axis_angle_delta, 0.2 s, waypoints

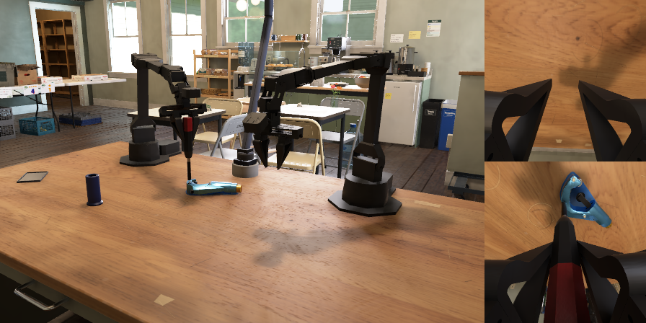R 283 -37 187, 18 34 -92, -89 45 0, 28. L 365 308 172, 1 -1 -100, 0 100 -1, 34. Camera 1244 776 450, -81 -52 -26, -54 84 0

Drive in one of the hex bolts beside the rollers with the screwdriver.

right position: 0.0 0.0 -0.3; rotation: -0.94 -0.34 0.09 0.1; gripper: 1.8
left position: 0.0 0.0 0.0; rotation: 0.49 0.85 0.18 0.1
